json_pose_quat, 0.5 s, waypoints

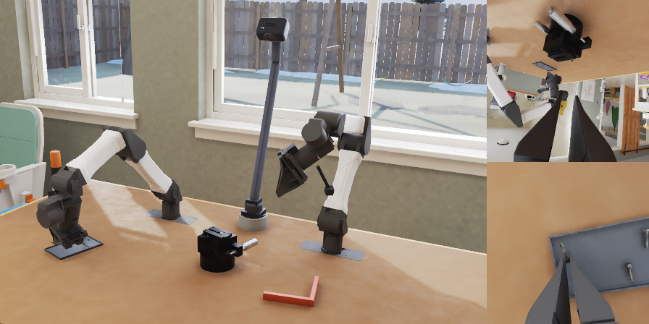R 462 -454 36, -12 -34 -93, -95 30 1, 8. L 248 187 235, 36 -71 -61, 90 45 0, 17. Camera 1555 667 728, -87 -40 -28, -42 91 2
{"right": {"position": [0.462, -0.454, 0.036], "rotation": [0.153, 0.581, -0.792, 0.105], "gripper": 0.008}, "left": {"position": [0.248, 0.187, 0.235], "rotation": [0.378, 0.473, 0.761, -0.232], "gripper": 0.017}}

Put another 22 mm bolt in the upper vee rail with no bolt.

{"right": {"position": [0.462, -0.454, 0.047], "rotation": [0.152, 0.581, -0.793, 0.105], "gripper": 0.004}}
